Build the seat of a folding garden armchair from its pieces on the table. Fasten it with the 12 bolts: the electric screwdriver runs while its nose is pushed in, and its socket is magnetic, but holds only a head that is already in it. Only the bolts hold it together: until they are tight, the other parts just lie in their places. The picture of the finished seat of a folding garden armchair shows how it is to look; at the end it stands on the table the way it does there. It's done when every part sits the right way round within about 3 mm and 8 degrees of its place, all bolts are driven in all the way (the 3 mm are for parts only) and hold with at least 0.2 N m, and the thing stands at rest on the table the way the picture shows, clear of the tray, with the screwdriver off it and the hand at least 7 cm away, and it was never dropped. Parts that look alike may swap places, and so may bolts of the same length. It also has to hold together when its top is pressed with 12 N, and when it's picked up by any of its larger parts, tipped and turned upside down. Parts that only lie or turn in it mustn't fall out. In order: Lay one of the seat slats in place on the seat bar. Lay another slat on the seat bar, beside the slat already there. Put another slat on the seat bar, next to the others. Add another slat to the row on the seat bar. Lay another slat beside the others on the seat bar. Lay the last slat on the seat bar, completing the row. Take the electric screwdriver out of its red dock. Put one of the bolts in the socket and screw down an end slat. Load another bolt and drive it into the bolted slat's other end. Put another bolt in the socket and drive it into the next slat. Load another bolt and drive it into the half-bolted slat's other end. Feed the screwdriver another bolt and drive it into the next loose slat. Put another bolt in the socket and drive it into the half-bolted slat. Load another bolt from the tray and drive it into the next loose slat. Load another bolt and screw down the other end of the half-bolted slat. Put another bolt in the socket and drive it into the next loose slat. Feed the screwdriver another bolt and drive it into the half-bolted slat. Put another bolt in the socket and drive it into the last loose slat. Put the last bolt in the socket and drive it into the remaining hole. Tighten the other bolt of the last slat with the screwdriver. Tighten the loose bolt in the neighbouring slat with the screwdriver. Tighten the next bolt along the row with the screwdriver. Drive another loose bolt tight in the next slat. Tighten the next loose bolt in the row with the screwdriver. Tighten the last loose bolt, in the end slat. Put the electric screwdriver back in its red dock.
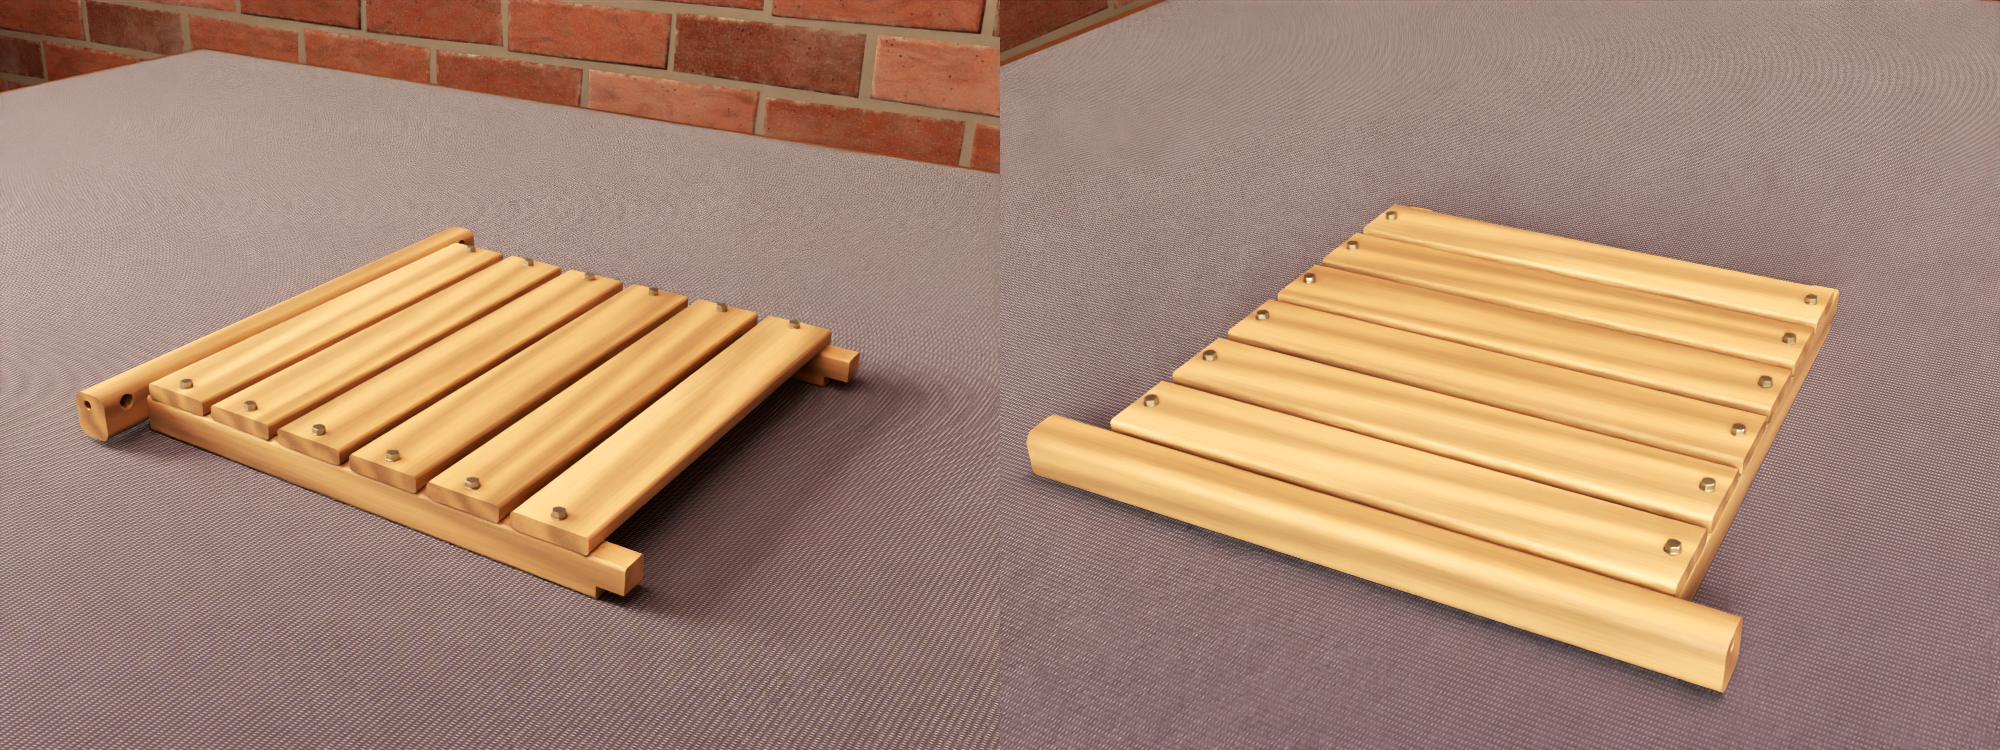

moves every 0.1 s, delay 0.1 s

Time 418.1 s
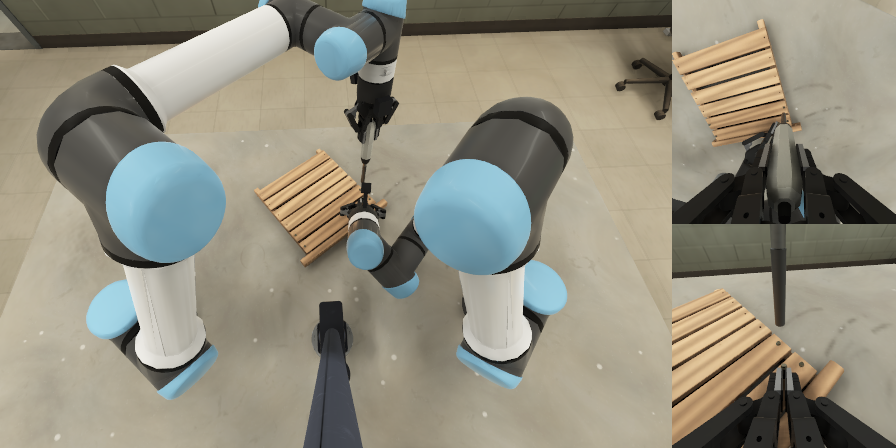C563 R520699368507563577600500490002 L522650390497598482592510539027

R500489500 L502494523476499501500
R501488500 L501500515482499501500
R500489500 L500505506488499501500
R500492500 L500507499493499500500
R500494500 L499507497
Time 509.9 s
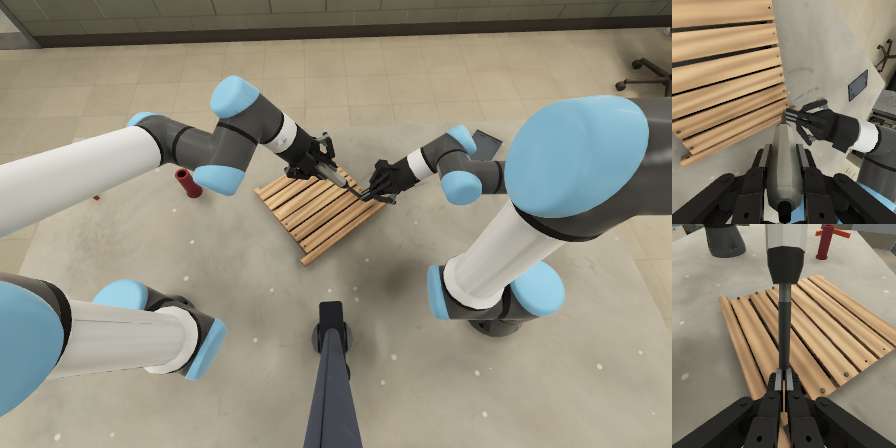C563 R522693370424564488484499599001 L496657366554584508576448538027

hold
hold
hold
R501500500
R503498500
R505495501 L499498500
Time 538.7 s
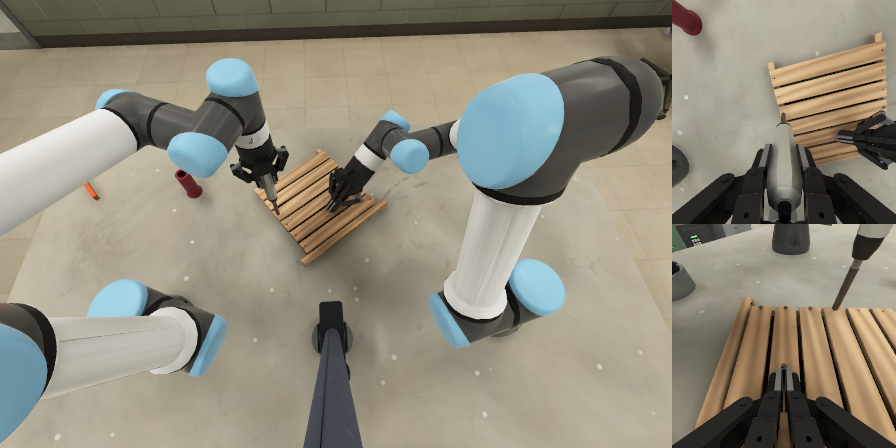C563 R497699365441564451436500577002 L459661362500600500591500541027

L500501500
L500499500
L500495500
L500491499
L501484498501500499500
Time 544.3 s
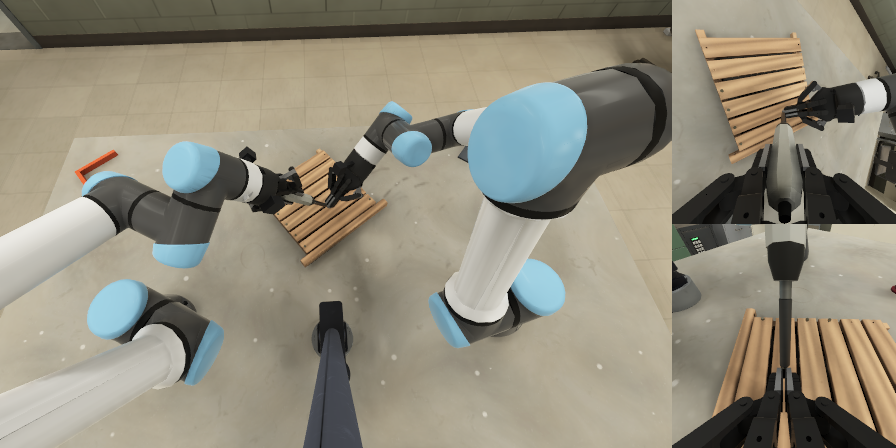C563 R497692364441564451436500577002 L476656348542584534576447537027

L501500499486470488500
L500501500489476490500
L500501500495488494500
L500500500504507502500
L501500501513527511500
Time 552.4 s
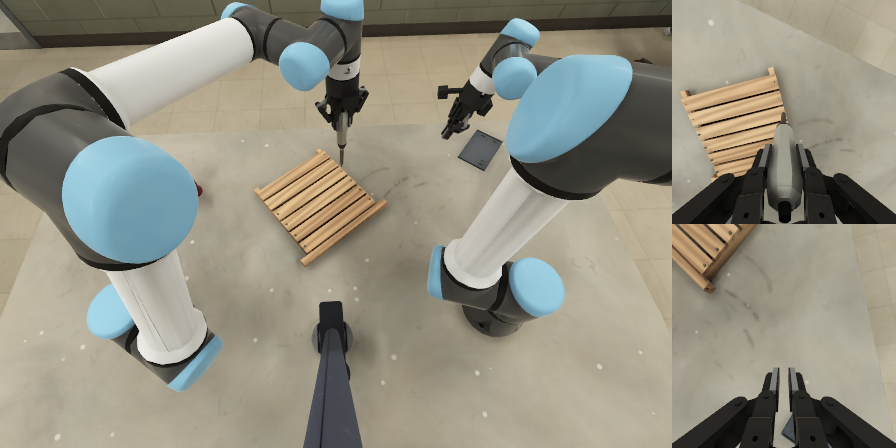C563 R583678414471595490513515598010 L505654401501600501591498541027

R544510525502514490500 L500501500
R545512525502514490500 L500501500
R545514524501515490500 L500501500
R544517523501515490500
R542519523502514490500 L500500500
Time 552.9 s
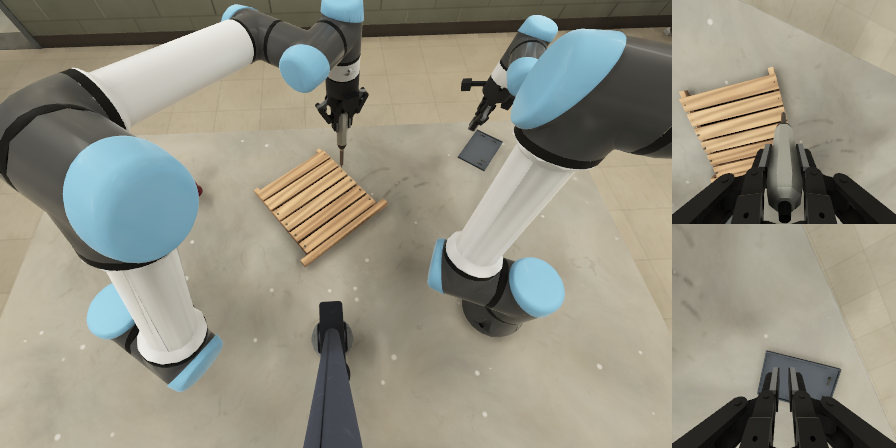C563 R611684428488599497544508589010 L505655401501600501591498541027

R538521520502511492500
R532523518501508494500
R521523512501505496500
R511520506
R505514503501501499500
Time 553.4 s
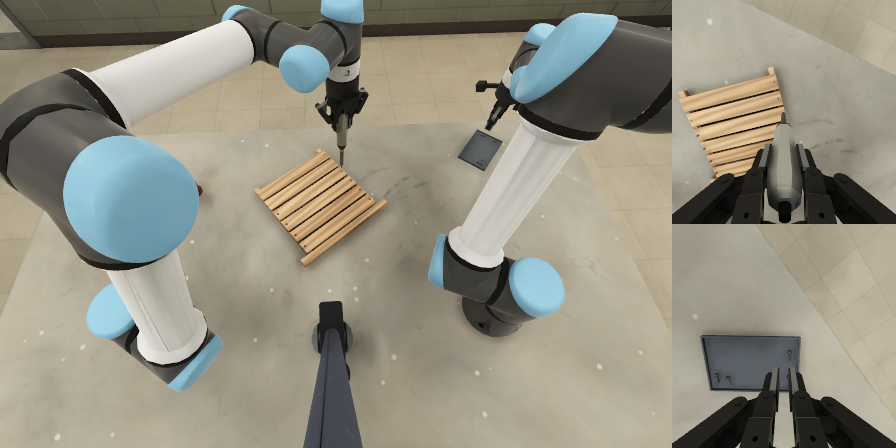C563 R629695437499600499560501580010 L505655401501600501591498541027

R501509501
R500504500
hold
hold
hold
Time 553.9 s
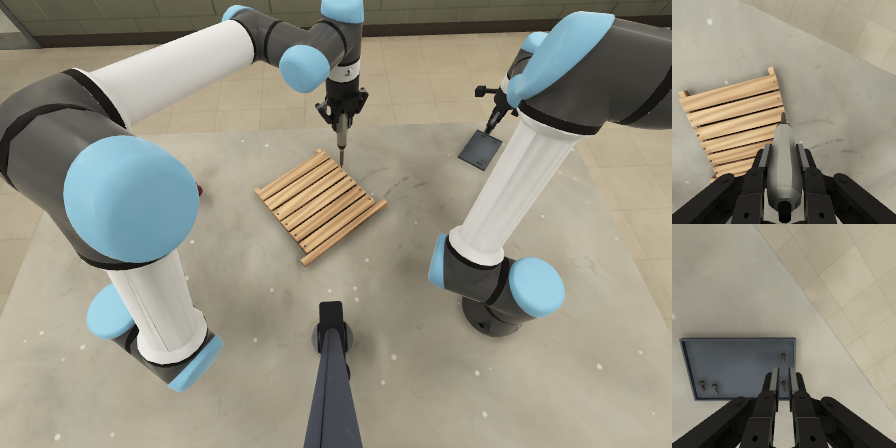C563 R630700438500600500561500579010 L505655401501600501591498541027

hold
hold
hold
hold
hold
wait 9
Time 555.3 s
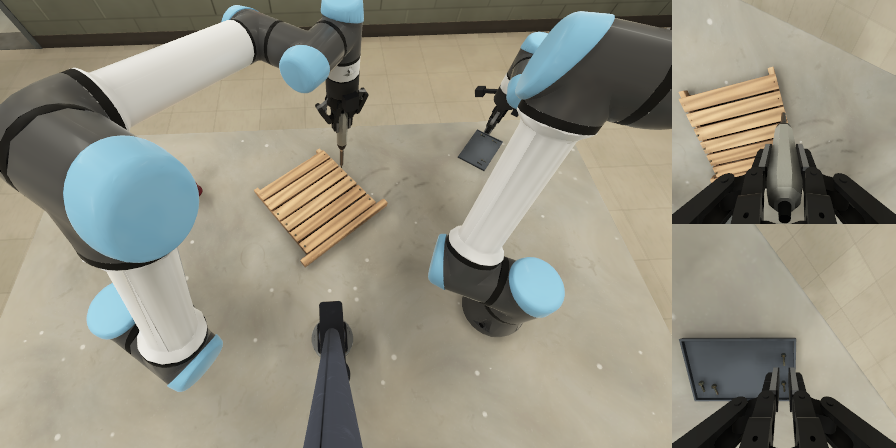C563 R630700438500600500561500579010 L505655401501600501591498541027

hold
hold
hold
hold
hold
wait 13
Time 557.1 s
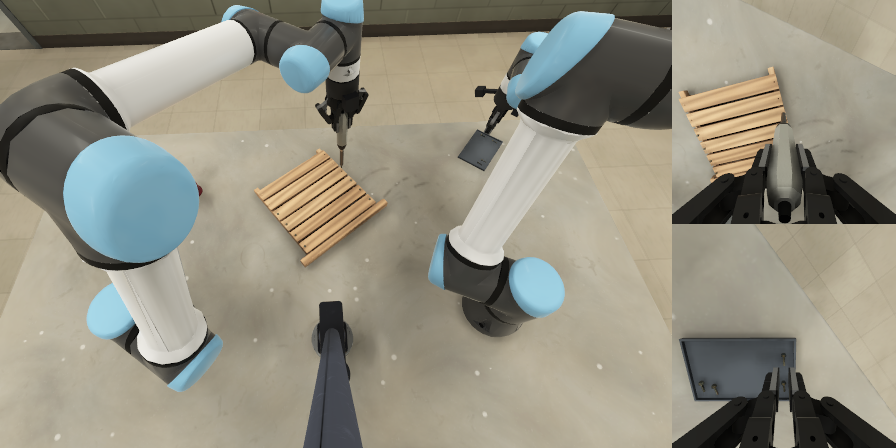C563 R630700438500600500561500579010 L505655401501600501591498541027

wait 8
R500501500 L500500500
R500503500 L500500499
R500505499 L500500498
R500506498 L500500498
R500507498 L500501499499500501500
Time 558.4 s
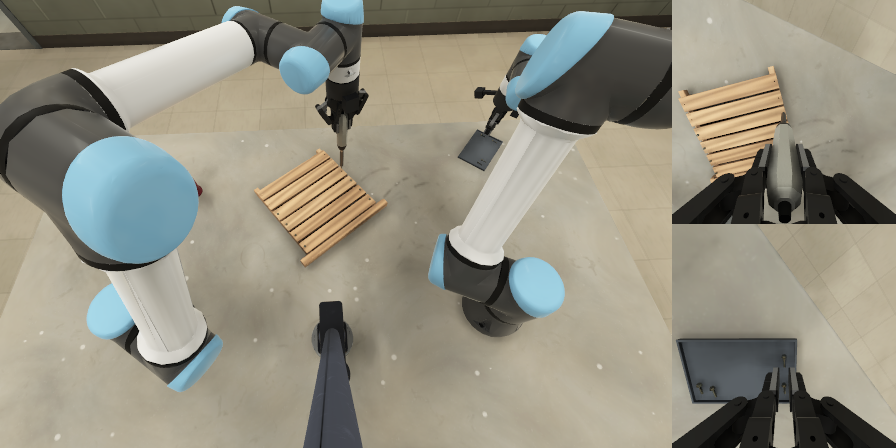C563 R630701438500600500561500579010 L505656401501600501591498541027

R500506499 L501501499
R500505499 L501501498
R500504500 L501501498
R500504500
R500503500 L500501499
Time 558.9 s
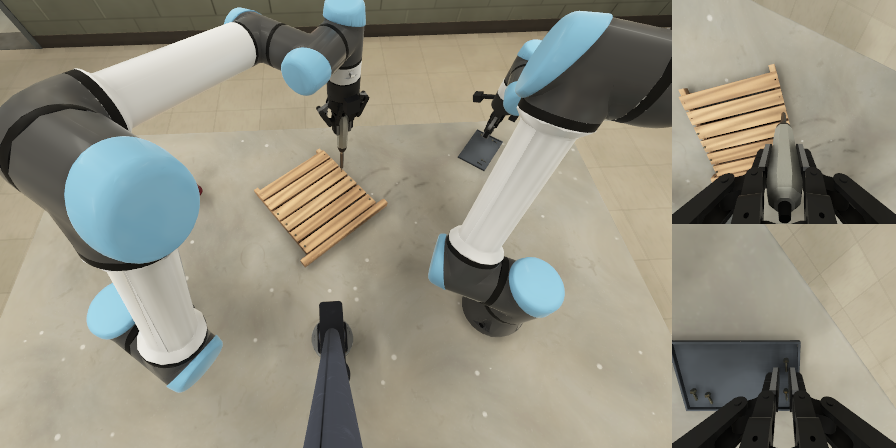C563 R630704437500600500561500579010 L506657400500600500591500541027

R500503500 L500501499
hold
R500502499 L500500500
R500502499 L500501500
R499502499 L500502500
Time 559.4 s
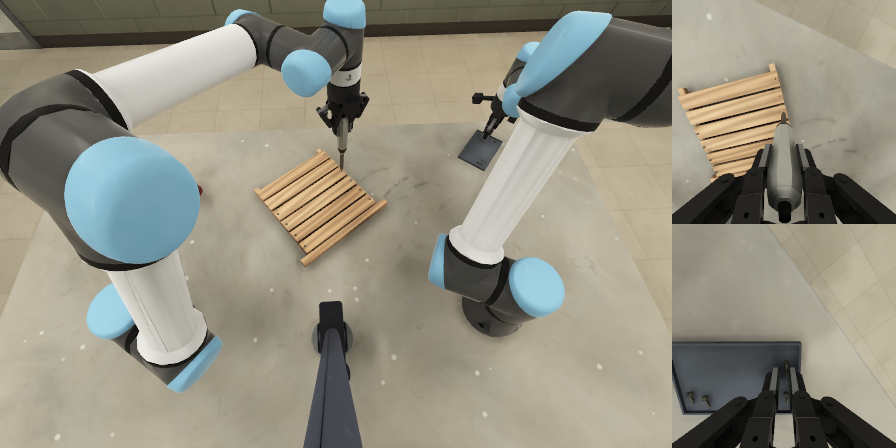C563 R630705437500600500561500579010 L506657400500600500591500541027

R499501499
R499501499500500500503 L500500500
R500501499500500500503 L500501500
R500501499500500500503
R500500500500500500495
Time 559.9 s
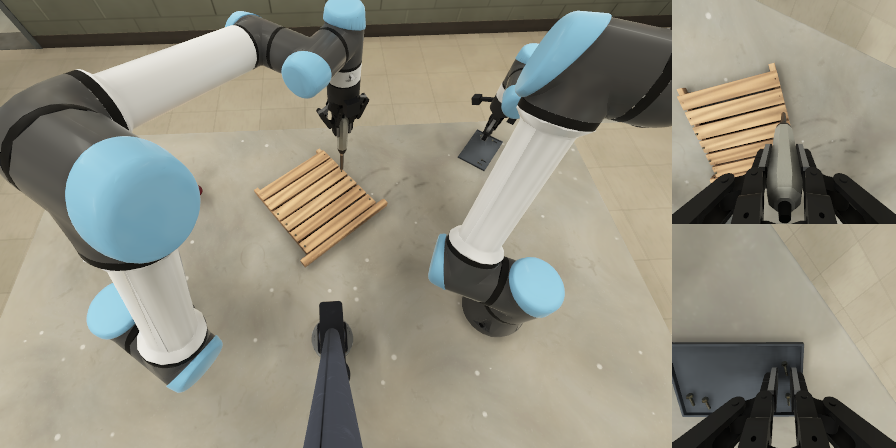C563 R630706436500600500561500579013 L506658400500600500591500541027

hold
hold
hold
hold
hold
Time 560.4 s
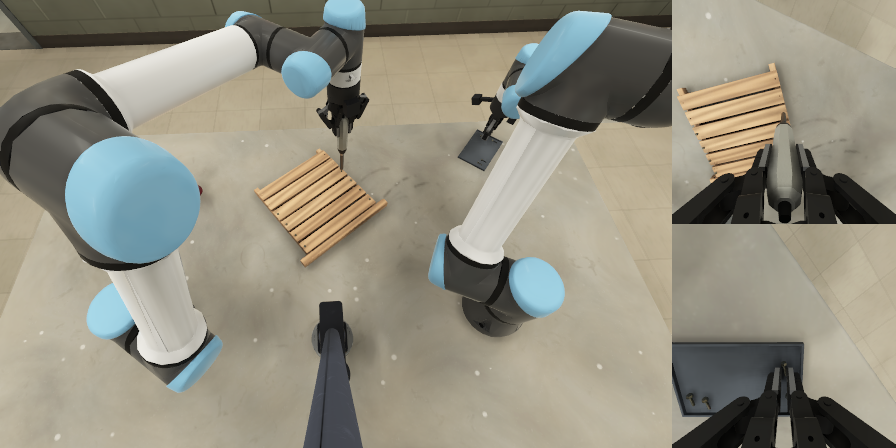C563 R630706436500600500561500579006 L506658400500600500591500541027

hold
hold
hold
hold
hold
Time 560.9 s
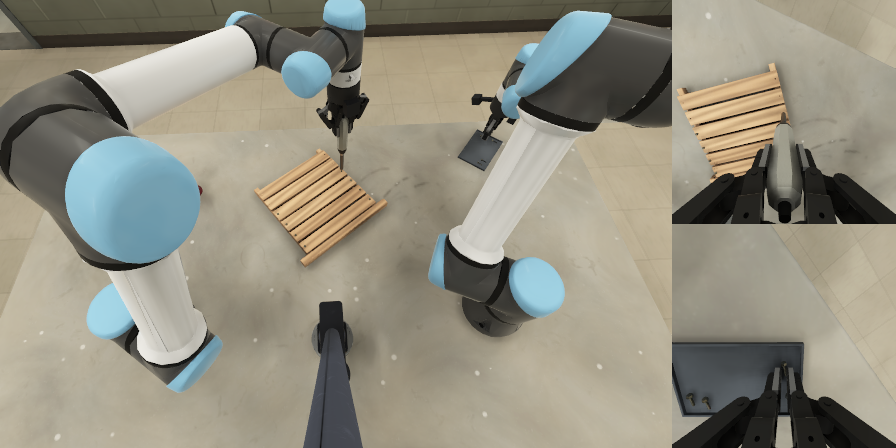C563 R630706436500600500561500579006 L506658400500600500591500541027

hold
R499500500
hold
R498501501
hold
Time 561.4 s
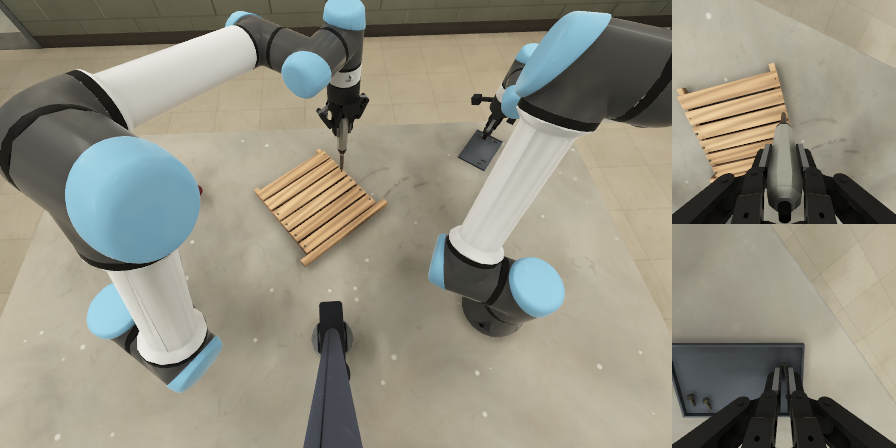C563 R629706436500600500561500579006 L506658400500600500591500541027

R499501501
hold
hold
R500501500
hold
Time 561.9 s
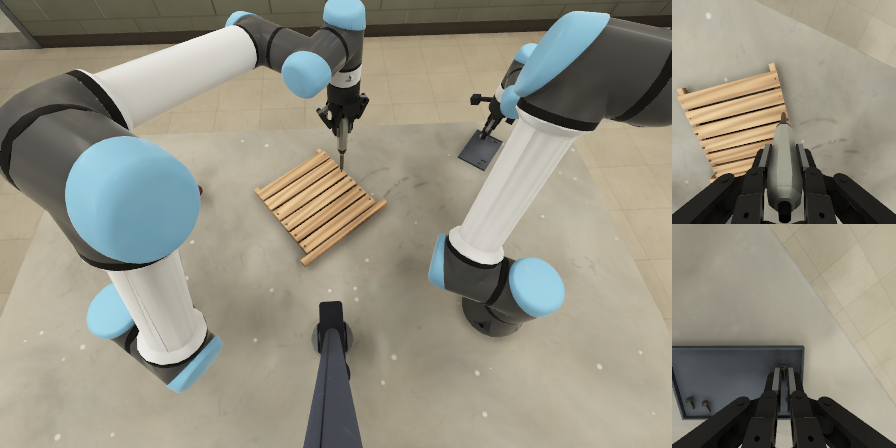C563 R629706437500600500561500579006 L506658400500600500591500541027

hold
hold
hold
hold
hold
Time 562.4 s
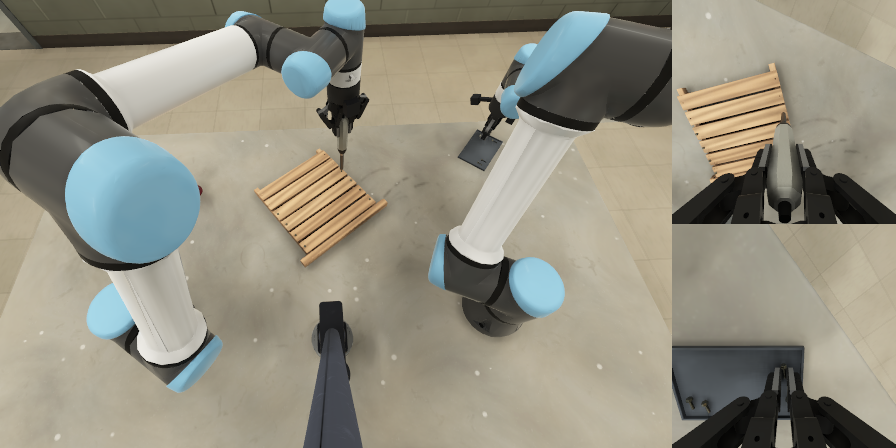C563 R629706437500600500561500579006 L506658400500600500591500541027

hold
hold
hold
hold
hold
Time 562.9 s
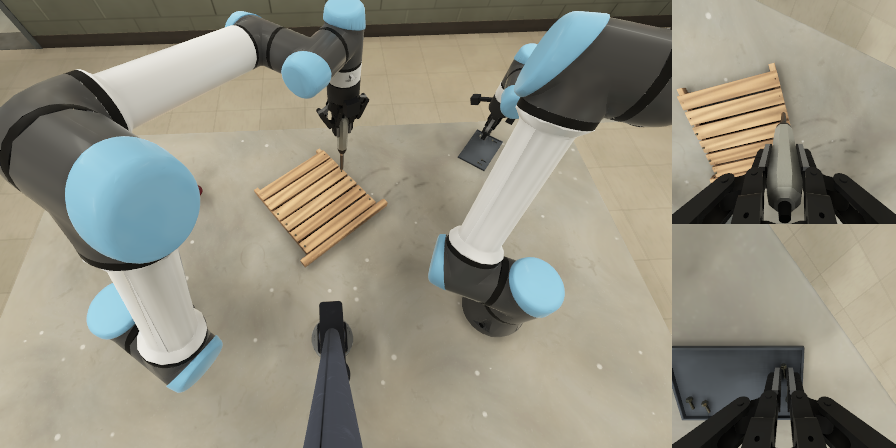C563 R629706437500600500561500579006 L506658400500600500591500541027

hold
hold
hold
R500501500500500500494
hold
